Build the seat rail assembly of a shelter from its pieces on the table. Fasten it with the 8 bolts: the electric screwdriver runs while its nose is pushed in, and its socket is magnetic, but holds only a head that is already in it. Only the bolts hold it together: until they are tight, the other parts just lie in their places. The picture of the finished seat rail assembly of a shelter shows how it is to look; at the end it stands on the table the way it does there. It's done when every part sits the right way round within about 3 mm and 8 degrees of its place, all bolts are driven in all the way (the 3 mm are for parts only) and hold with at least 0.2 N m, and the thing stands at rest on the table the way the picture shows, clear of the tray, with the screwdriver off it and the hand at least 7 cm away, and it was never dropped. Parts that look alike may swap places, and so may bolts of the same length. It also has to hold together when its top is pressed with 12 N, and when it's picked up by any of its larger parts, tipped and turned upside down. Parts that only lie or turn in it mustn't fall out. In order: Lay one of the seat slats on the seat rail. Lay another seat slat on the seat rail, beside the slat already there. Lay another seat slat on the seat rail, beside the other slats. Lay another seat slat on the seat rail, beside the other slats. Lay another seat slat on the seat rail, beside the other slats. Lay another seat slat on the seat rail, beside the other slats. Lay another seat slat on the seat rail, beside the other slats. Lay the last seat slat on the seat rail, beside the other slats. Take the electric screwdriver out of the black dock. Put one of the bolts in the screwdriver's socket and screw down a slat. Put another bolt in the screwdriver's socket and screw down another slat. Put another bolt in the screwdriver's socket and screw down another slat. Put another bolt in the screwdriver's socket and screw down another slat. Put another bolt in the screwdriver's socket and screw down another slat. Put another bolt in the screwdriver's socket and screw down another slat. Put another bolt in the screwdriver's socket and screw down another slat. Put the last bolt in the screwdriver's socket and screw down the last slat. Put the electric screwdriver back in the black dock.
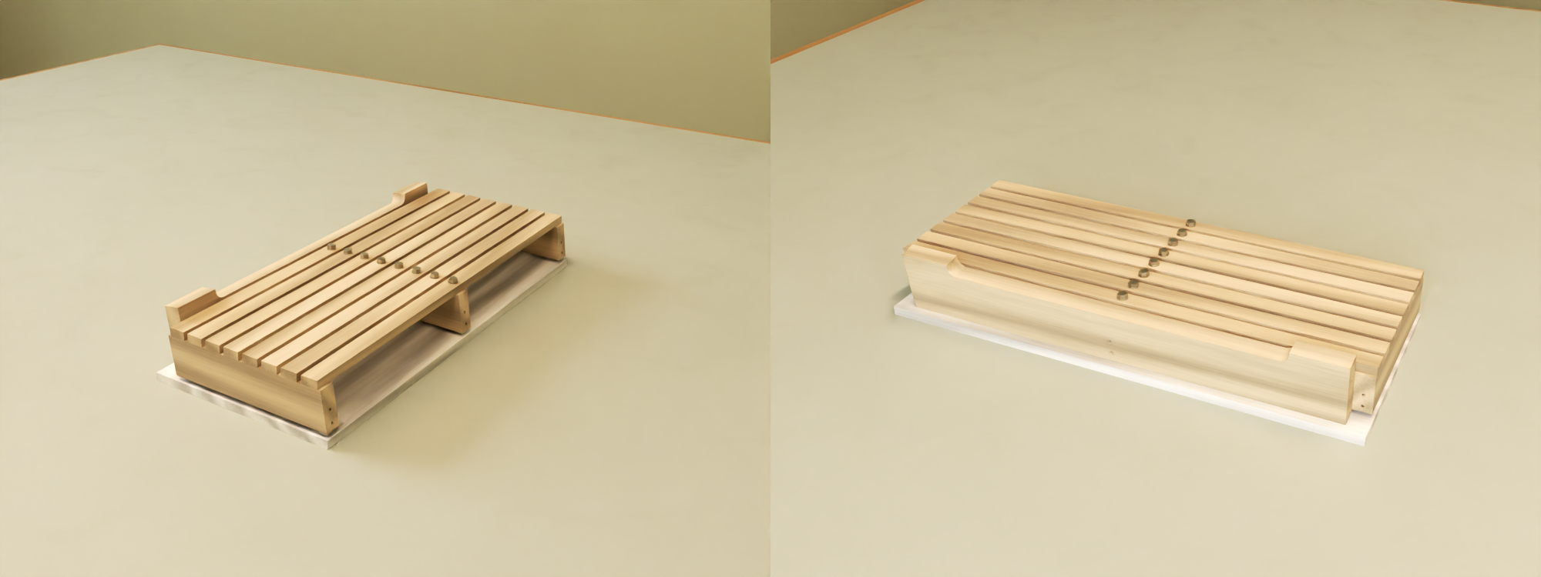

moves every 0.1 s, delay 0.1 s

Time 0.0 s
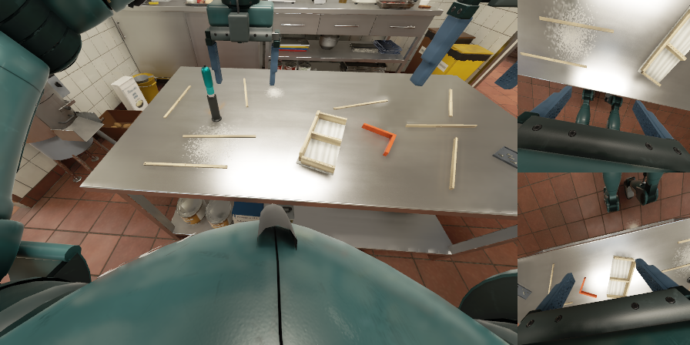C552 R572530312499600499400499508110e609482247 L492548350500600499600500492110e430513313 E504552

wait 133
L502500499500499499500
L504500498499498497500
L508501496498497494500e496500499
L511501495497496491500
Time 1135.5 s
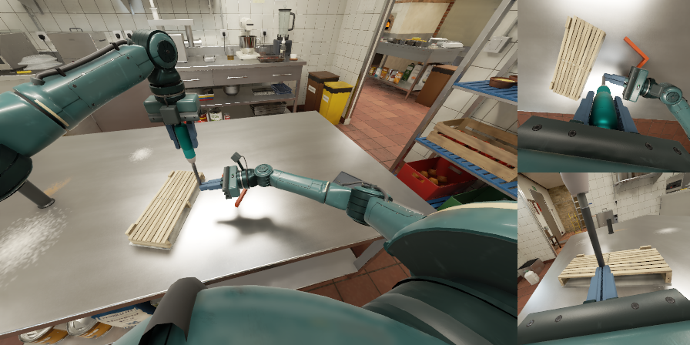C542 R450608349402515492492500600001e566586314 L450568350500600500600500509035e416531285 E479542

hold
hold
L500499500
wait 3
R500501500
R500502500
R500503499
hold
hold
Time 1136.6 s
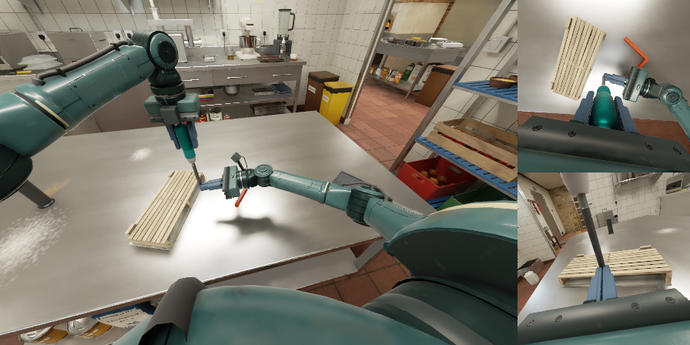C542 R450608349401515492492500600001e566586314 L450568350500600500600500509035e416531285 E479542

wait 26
R500500500
hold
R500501500500500500514
R500501500500500500513
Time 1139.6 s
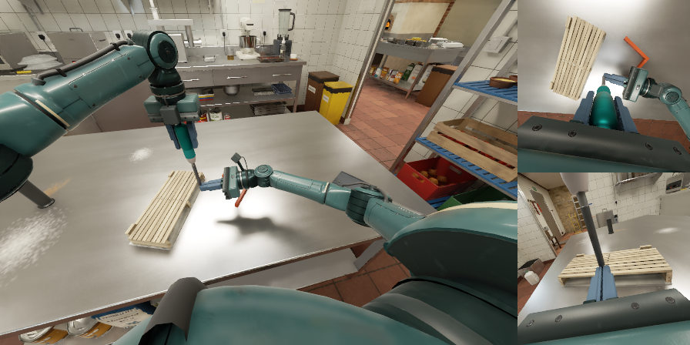C542 R450608349402515492492500600001e566587313 L450568350500600500600500509035e416531285 E479542

R500500500
hold
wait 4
L499499500
L497499499
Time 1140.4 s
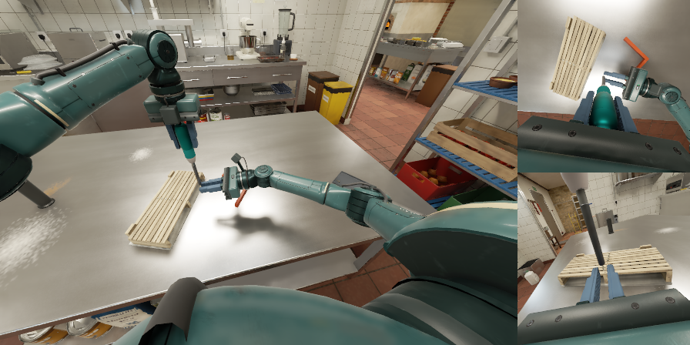C542 R450608349402515492492500600014e566587313 L450568350501600500600499509035e416531285 E479542

L492500499
R502500500 L484502498
R502501501500500499500 L475504498e484500493
R500502502500500496500 L467506497
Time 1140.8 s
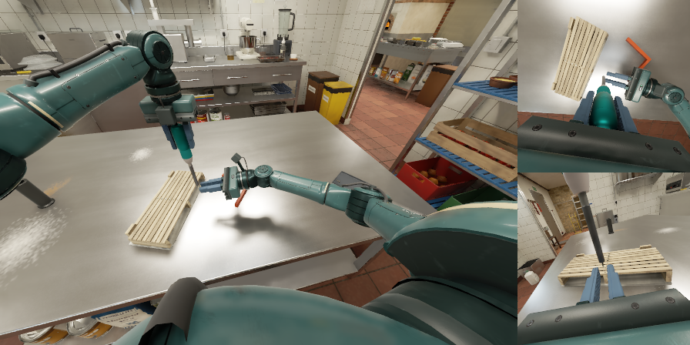C542 R450608349402515492492500600014e566587313 L446568350500600500600500509035e414531284 E479542

R494503505501500492486 L462508497
R485504509501500486500 L461511497
R476506510501500481500 L465512497
R469507511502500478500 L472513498
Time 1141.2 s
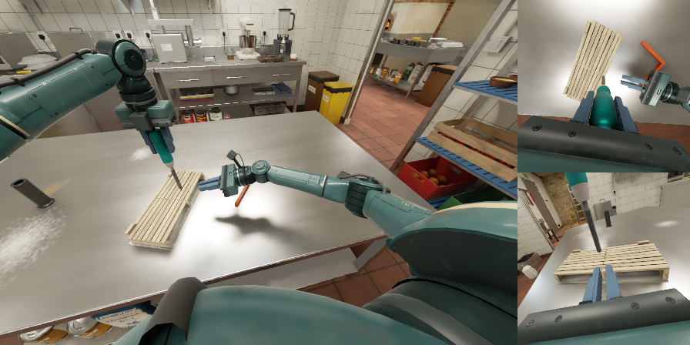C542 R448609352404527492491500600004e563581318 L431572349501600500600499509035e405533280 E479542

R469509511502501479500 L482514498
R474510508502501484500 L492514499500500501500
R481512504501500490500 L499511500
R486514501501500496500 L501507501
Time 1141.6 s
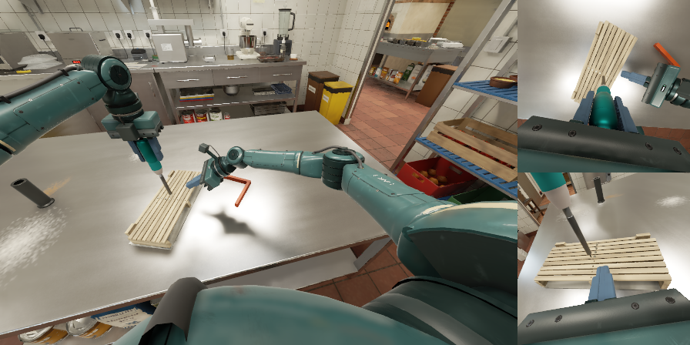C542 R436613356415552493492500600000e547566326 L423578348500600500600500509035e400536277 E479542

R490513499 L500504501
R494510498 L500501500
R497505499
hold
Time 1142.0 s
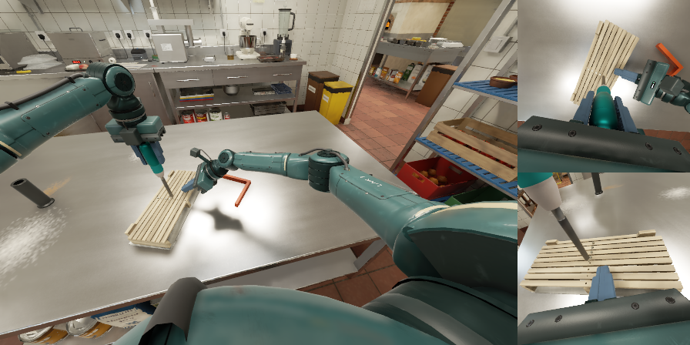C542 R431618356417555493492500600000e540568325 L423580348500600500600500509035e400538277 E479542

R499500500
hold
hold
hold
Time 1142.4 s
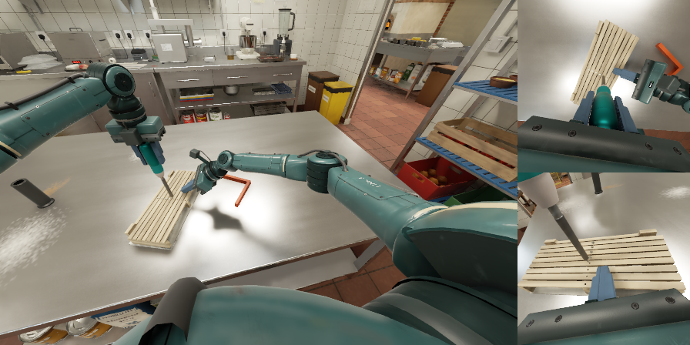C542 R430619356417555493492500600000e539568324 L423580348500600500600500509035e400538277 E479542

hold
hold
hold
hold
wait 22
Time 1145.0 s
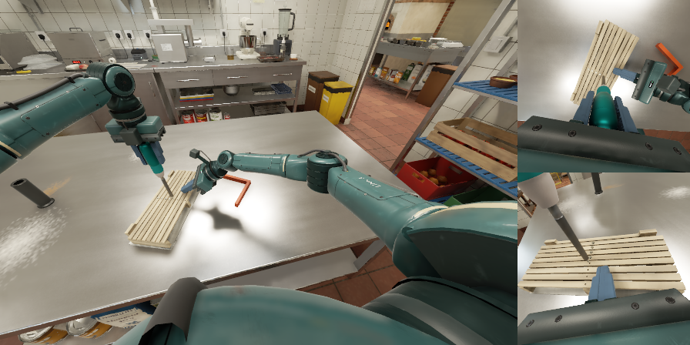C542 R430619356417555493492500600000e539568324 L423580348500600500600500509035e400537277 E479542

hold
hold
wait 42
L500500500
L500501500
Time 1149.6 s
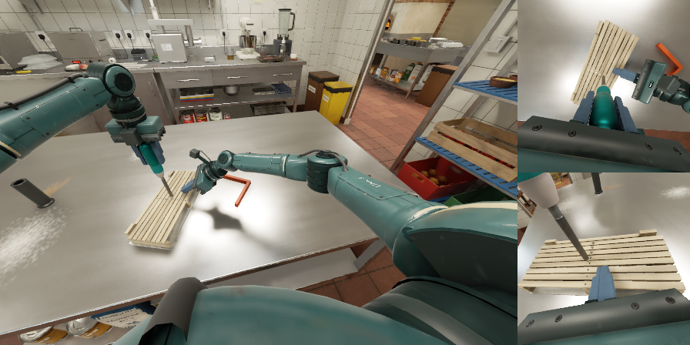C542 R430619356417555493492500600000e539568324 L423580348500600500600500509035e400537277 E479542

L500502500
L500501499
L500501499
L500501499
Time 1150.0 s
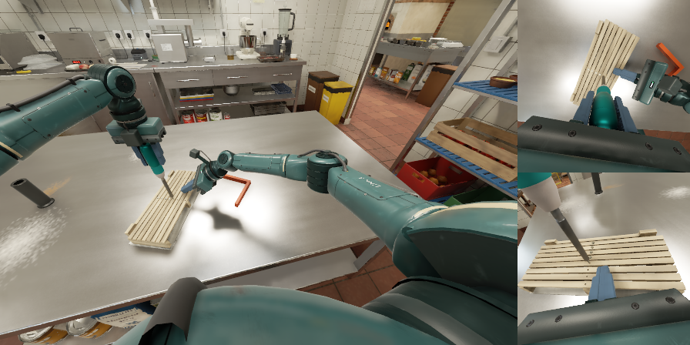C542 R430619356417555493492500600000e539568324 L423581348500600500600500509035e400538277 E479542

L500501500
L500502500
L500502500
L500499500
hold
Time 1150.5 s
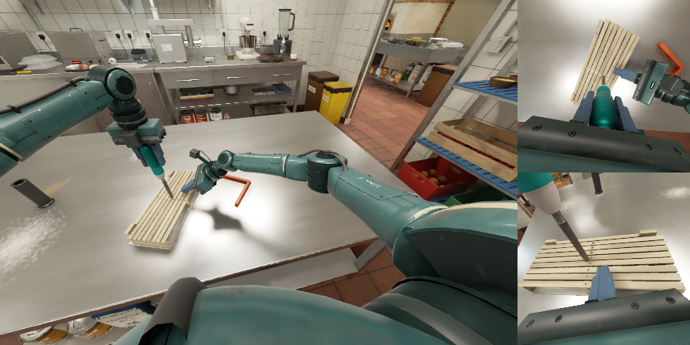C542 R430619356417555493492500600000e539568325 L423582348500600500600500509035e400538277 E479542

hold
hold
hold
hold
hold
hold
L500500500
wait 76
L501499500
hold
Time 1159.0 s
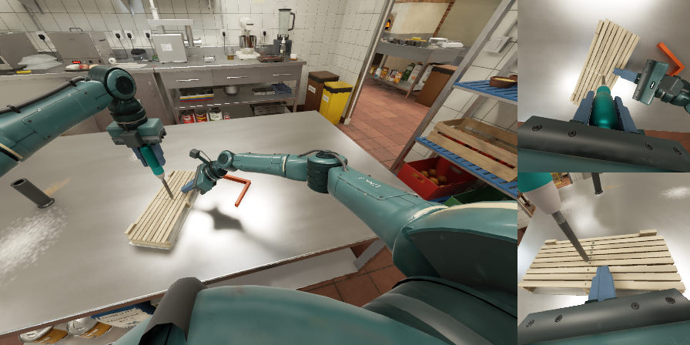C542 R430619356417555493492500600000e539568324 L423582348500600500600500509035e400538277 E479542

hold
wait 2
L501501500
L501502500
L500499500
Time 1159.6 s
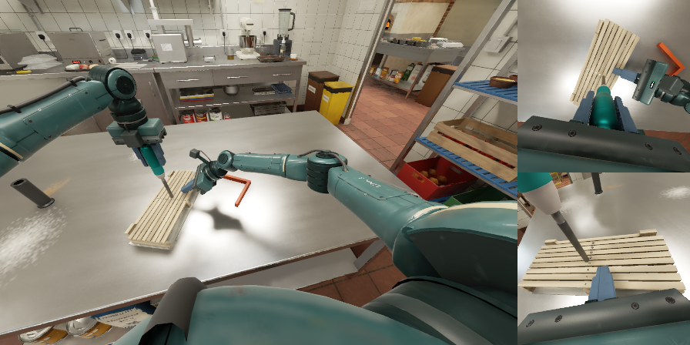C542 R430619356417555493492500600000e539568324 L423582348500600500600500509035e400538277 E479542

L500499500
hold
hold
hold
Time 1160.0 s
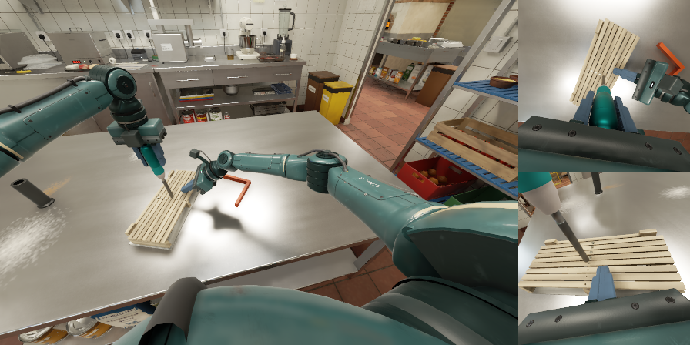C542 R430619356417555493492500600000e539568324 L423581348500600500600500509035e400538277 E479542

hold
hold
L500499500500500499500
L500500500
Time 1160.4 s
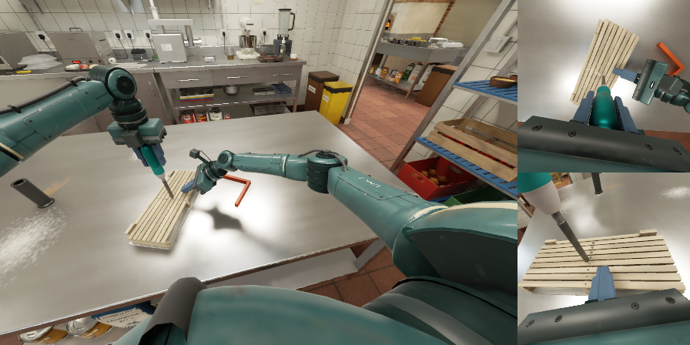C542 R430619356417555493492500600000e539568324 L423581348500600500600500509035e400538277 E479542

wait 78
L500499500
hold
hold
L499499500
hold
L499500500
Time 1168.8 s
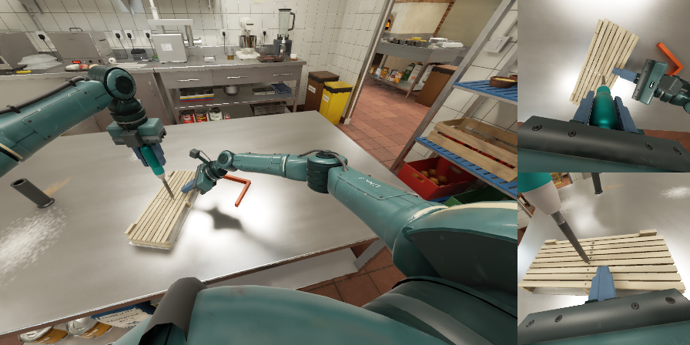C542 R430619356417555493492500600000e539568324 L423581348501600500600499509035e400539277 E479542

L500501500
L500502500
L500504500
L500499500
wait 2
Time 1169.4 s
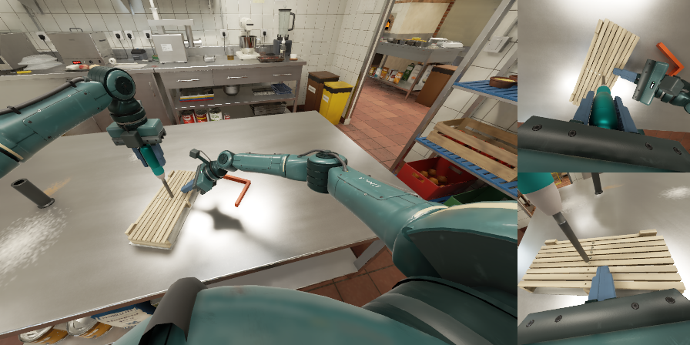C542 R430619356417555493492500600000e539568324 L423581348501600500600499509035e400539277 E479542

hold
hold
hold
hold
L500500500
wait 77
L500499500
hold
L500498501
L500499501
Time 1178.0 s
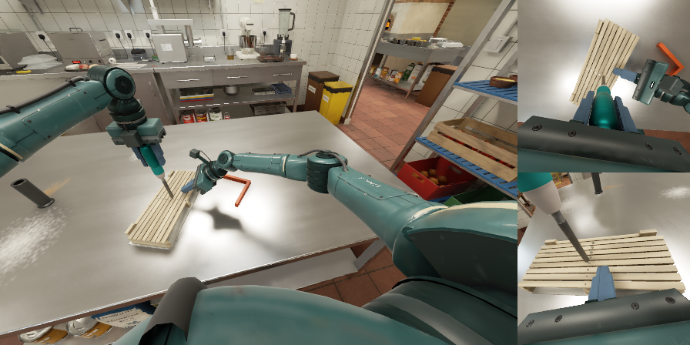C542 R430619356417555493492500600000e539568324 L423581348501600500600499509035e400539277 E479542

L500500501
L500501500
L500502500
L499503500
L500499500
hold
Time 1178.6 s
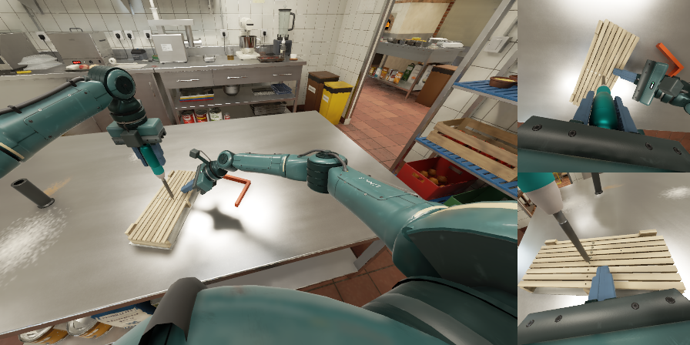C542 R430619356417555493492500600000e539568325 L423582348501600500600499509035e400539277 E479542

hold
hold
hold
hold
hold
L500500500
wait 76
L500499500
L500498500
hold
L499499499
L499500499
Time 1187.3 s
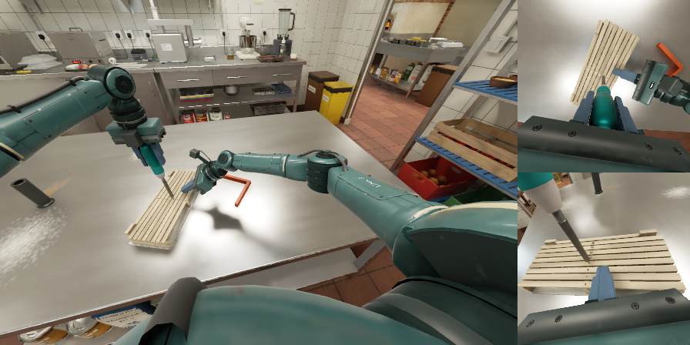C542 R430619356417555493492500600000e539568324 L423581348501600500600499509035e400539277 E479542

L500501500
L500502500
L500502500
L500502500
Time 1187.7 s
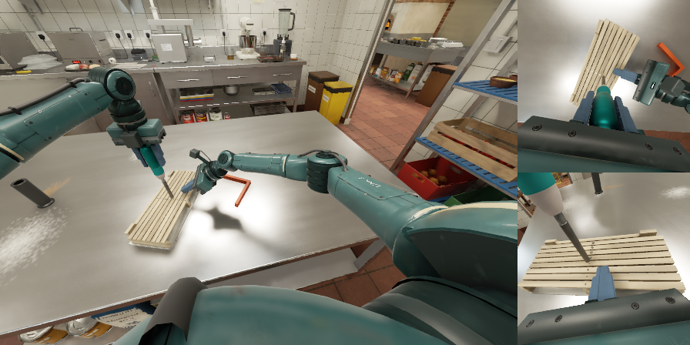C542 R430619356417555493492500600000e539568324 L422582348501600500600499509035e400539277 E479542

L500502500
hold
L500501500
hold
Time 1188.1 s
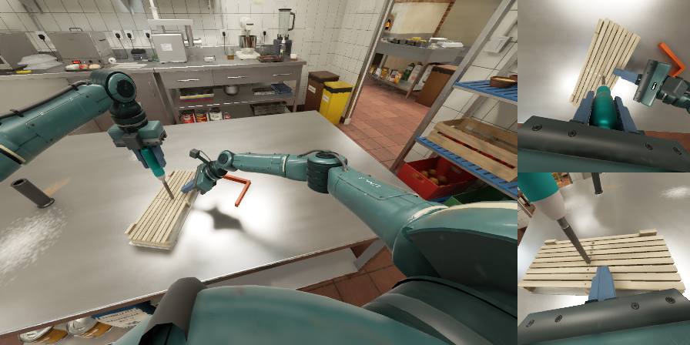C542 R430619356417555493492500600000e539568324 L422583348501600500600499509035e400540277 E479542

L500501500
L500502500
hold
L499499500
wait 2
